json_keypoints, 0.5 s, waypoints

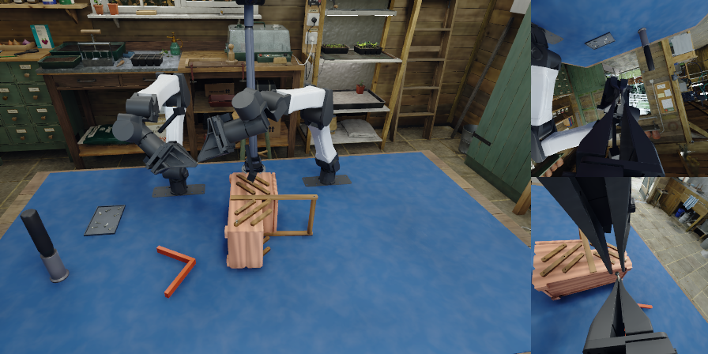R 336 -207 285, 52 68 -52, 84 -32 43, 1. L 339 -181 299, -16 -92 -37, 84 -32 43, 15. Camera 1113 -134 744, -82 14 -55, 15 99 2
{"right": {"points": [273.1, -288.9, 346.4, 326.7, -203.9, 279.9, 344.8, -210.8, 289.2]}, "left": {"points": [358.2, -70.9, 342.6, 353.8, -186.5, 306.4, 324.5, -175.4, 291.2]}}

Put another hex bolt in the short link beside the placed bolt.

{"right": {"points": [273.5, -289.1, 346.6, 327.6, -204.3, 280.4, 344.5, -210.7, 289.0]}, "left": {"points": [357.7, -75.0, 340.7, 347.0, -188.1, 300.8, 330.1, -181.7, 292.2]}}
